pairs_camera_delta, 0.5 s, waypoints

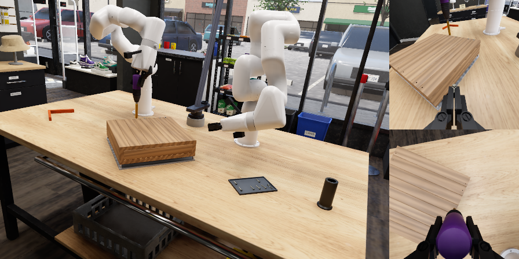R -251 -218 1263, -33 94 4, -75 -28 60, 36. L 80 -11 1162, -86 12 49, 47 -14 87, 2. Camera 522, 9 -94 -34

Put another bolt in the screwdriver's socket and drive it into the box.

R: position x=-1 y=+6 z=+3 rotation rx=-0.2 ry=+0.0 rz=-0.1 grip=-36 | L: position x=-28 y=-26 z=+39 rotation rx=+13.7 ry=-4.4 rz=+10.0 grip=-1
